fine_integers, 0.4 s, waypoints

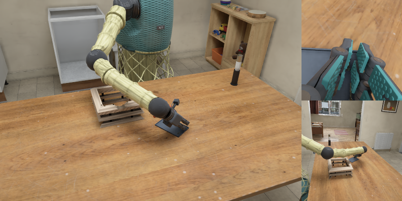R 892 -247 36, -12 70 -71, 99 17 0, 11. Base. Camera 1705 -862 816, -74 39 -54, 46 89 1
89184,-24701,3564,-15898,-18799,-6561,1063,0,0,0

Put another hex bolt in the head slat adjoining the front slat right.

88962,-24771,3592,-16881,-18111,-6948,1065,0,10,-1
